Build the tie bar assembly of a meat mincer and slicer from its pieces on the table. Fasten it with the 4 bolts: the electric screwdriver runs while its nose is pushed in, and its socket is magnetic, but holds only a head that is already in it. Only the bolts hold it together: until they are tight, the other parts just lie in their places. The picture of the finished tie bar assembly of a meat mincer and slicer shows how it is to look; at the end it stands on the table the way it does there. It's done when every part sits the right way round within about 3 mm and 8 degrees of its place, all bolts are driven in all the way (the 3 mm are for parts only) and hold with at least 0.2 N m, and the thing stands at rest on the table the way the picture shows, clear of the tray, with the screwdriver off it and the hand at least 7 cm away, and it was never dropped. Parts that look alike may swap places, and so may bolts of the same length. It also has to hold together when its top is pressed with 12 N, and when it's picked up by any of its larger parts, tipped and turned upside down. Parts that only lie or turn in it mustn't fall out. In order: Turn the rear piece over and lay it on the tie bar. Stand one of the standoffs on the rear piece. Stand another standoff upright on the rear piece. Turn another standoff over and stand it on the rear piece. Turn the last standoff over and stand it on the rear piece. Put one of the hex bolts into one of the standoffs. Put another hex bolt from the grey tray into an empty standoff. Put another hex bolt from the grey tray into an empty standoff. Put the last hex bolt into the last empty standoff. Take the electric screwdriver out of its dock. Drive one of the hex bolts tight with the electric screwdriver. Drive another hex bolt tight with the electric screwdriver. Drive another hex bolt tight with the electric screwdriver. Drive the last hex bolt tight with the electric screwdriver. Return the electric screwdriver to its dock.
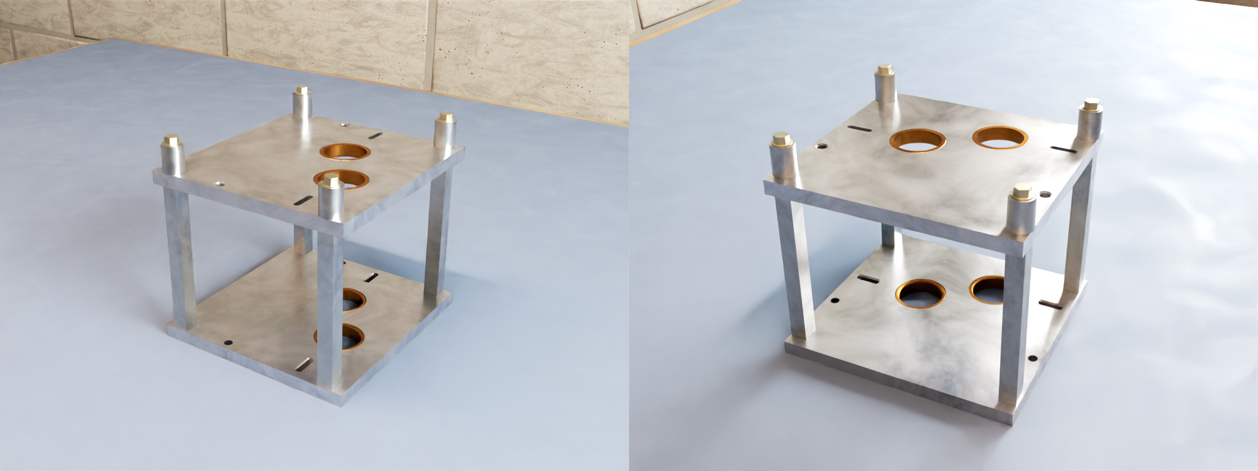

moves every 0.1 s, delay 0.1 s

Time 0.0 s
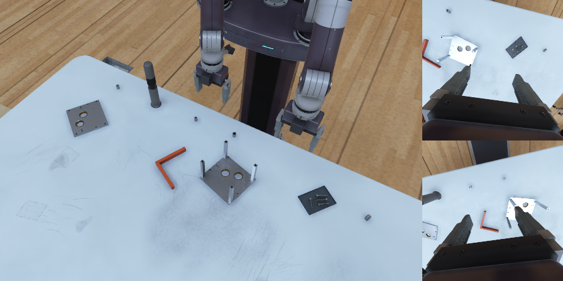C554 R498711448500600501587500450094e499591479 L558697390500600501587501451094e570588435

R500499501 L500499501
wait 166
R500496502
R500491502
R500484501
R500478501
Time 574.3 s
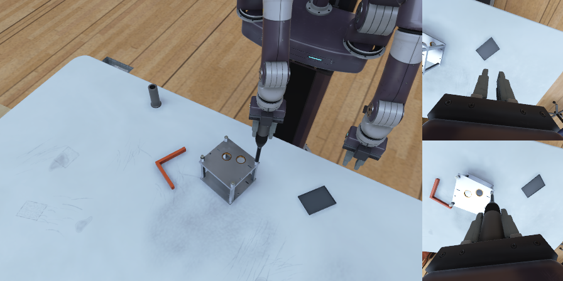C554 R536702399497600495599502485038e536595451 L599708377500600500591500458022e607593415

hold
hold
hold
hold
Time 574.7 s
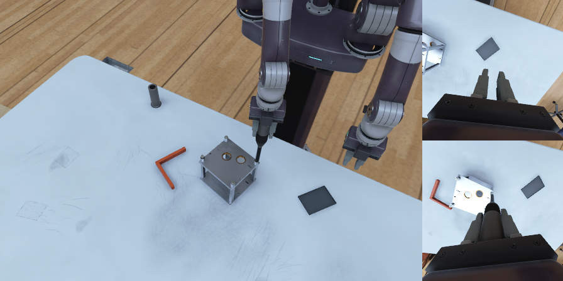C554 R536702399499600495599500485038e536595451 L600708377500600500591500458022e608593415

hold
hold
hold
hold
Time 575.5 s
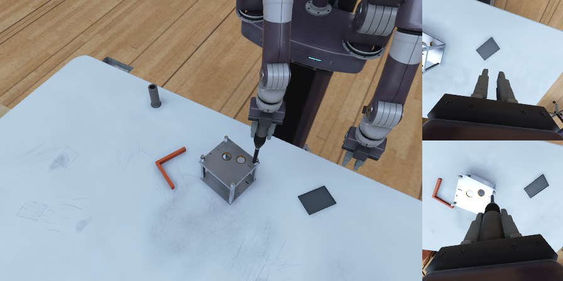C554 R535703399496600495599503485038e537595451 L599708377500600500591500458022e608592416

R504503504
R503504503
R503504503
R504504503
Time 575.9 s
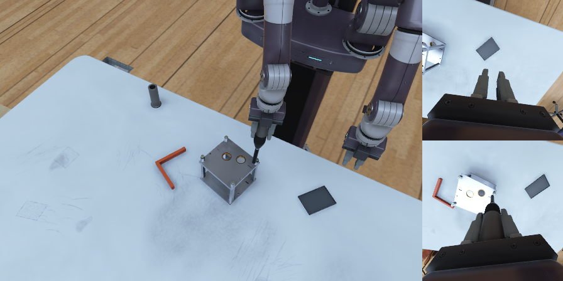C554 R535704399496600495599503485038e537596451 L599708377500600500591500458022e608592416

R504504504
R504504504
R503504504
R503505504
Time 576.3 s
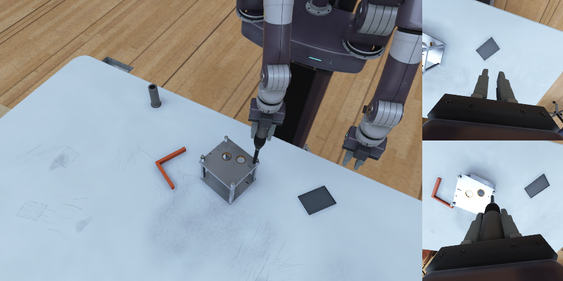C554 R536704399497600494599502485038e537596450 L599708377500600500591500458022e608592416

hold
hold
hold
hold
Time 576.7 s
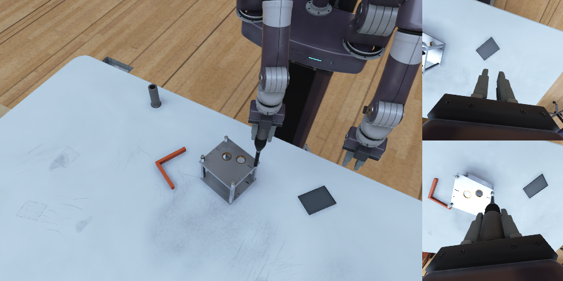C554 R536706399498600494599501485038e536597450 L600708376500600500591500458022e608592416

hold
hold
hold
hold
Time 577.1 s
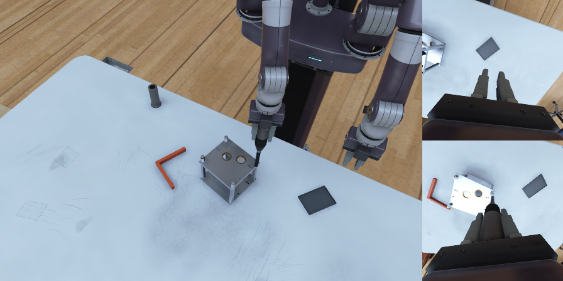C554 R536706399499600494599500485038e536597450 L600708377500600500591500458022e608592416

hold
hold
hold
hold
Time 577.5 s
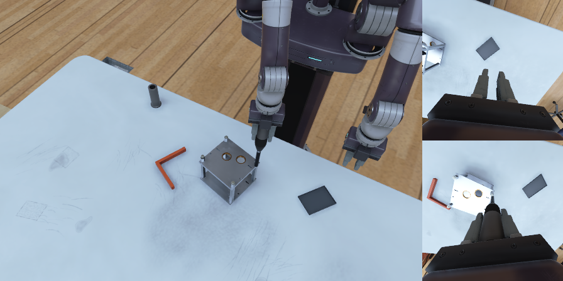C554 R536706399499600494599500485038e536597450 L600708377500600500591500458022e608592416

hold
hold
hold
hold
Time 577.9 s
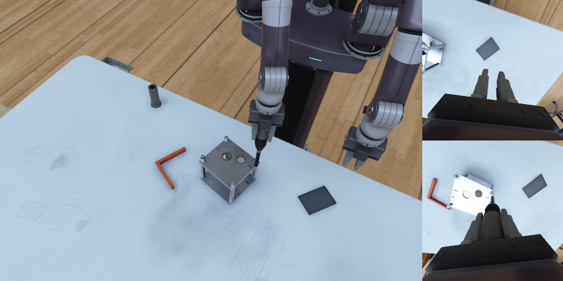C554 R536706399499600494599500485038e536597450 L600708377500600500591500458022e608592416

hold
hold
hold
hold
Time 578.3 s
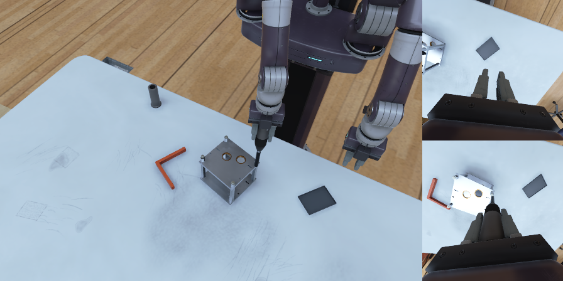C554 R536706399499600494599500485038e536597450 L600708377500600500591500458022e608592416

hold
hold
hold
hold
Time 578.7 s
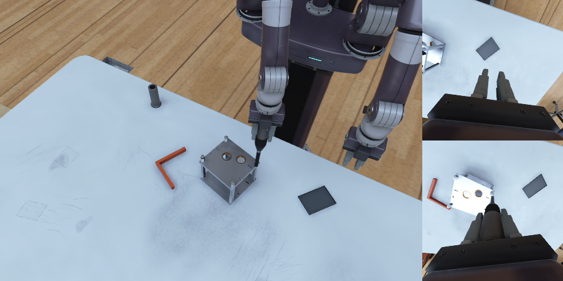C554 R536706399499600494599500485038e536597450 L600708377500600500591500458022e608592416

hold
hold
hold
hold
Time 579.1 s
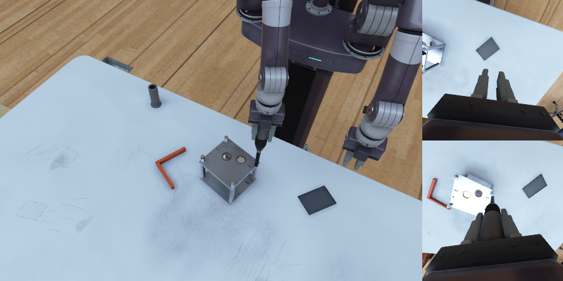C554 R536706399499600494599500485038e536597450 L600708377500600500591500458022e608592416

hold
hold
hold
hold
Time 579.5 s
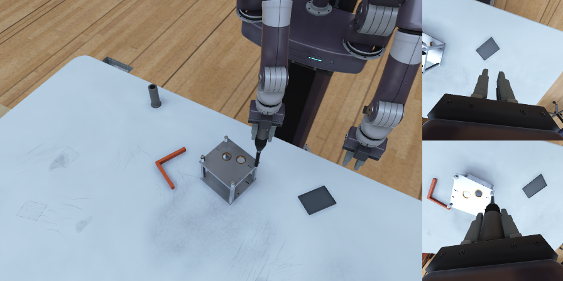C554 R536706399499600494599500485038e536597450 L600708377500600500591500458022e608592416

hold
hold
hold
hold
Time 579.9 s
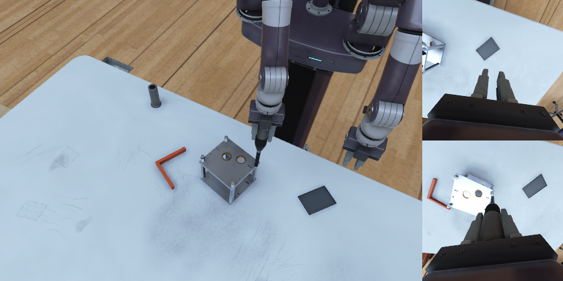C554 R536706399499600494599500485038e536597450 L600708377500600500591500458022e608592416

hold
hold
hold
hold
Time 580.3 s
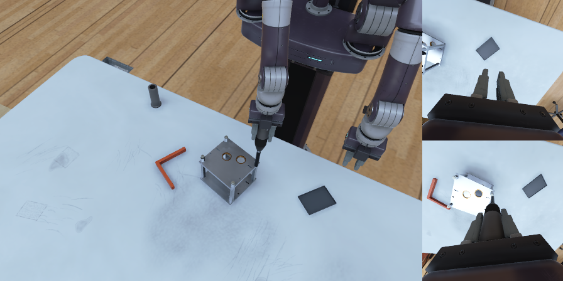C554 R536706399499600494599500485038e536597450 L600708377500600500591500458022e608592416

hold
hold
hold
hold
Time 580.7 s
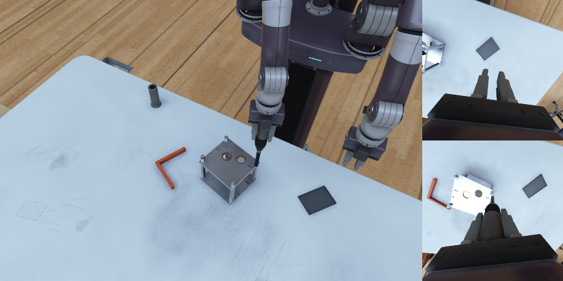C554 R536706399499600494599500485038e536597450 L600708377500600500591500458022e608592416

hold
hold
hold
hold
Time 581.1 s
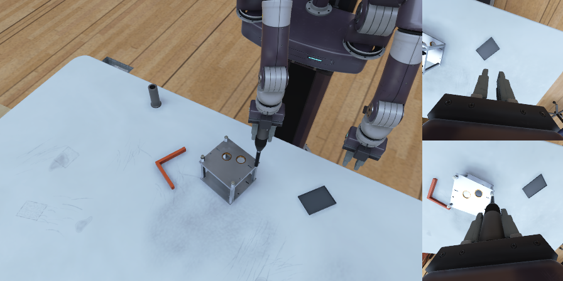C554 R536706399499600494599500485038e536597450 L600708377500600500591500458022e608592416

hold
hold
hold
hold
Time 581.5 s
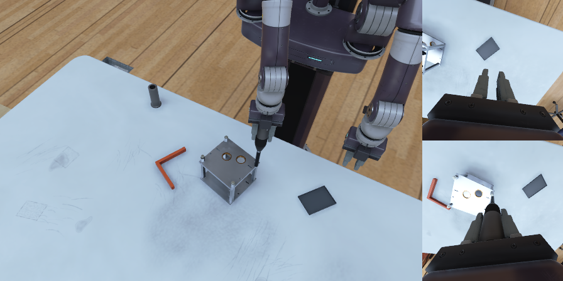C554 R536706399499600494599500485038e536597450 L600708377500600500591500458022e608592416

hold
hold
hold
hold
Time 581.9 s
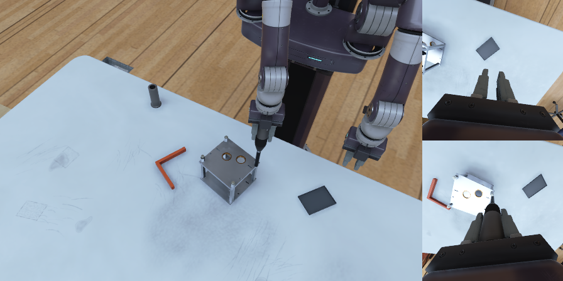C554 R536706399499600494599500485038e536597450 L600708377500600500591500458022e608592416

R500498504
R500497504
R500495503
R499492502
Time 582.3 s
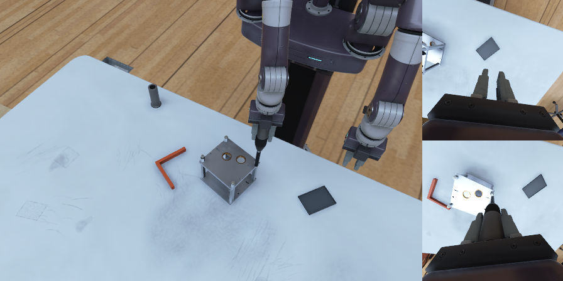C554 R536705399499600494599500485038e536597450 L600708377500600500591500458022e608592416

R499489501
R499487501
R499486500
R499486500
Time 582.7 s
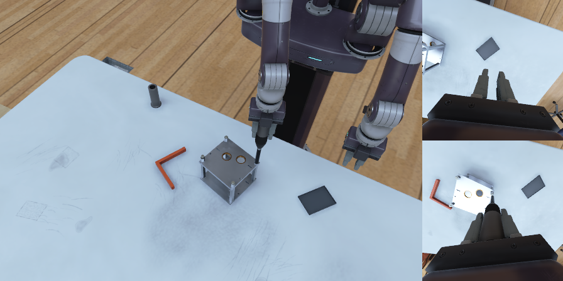C554 R536701398500600496599500485038e536595451 L600708377500600500591500458022e608592416

R499488500
R500491501
R500493501
hold
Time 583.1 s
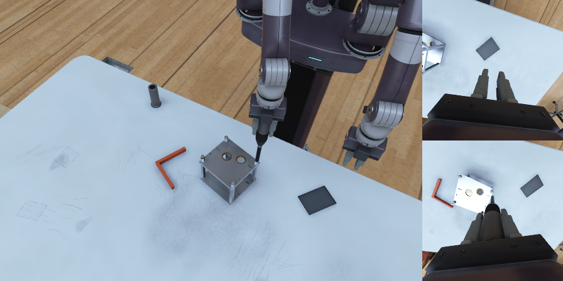C554 R536697398500600496599500485038e536593452 L600708377500600500591500458022e608592416

hold
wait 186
R500498503
R500499505
R501500506501500500500
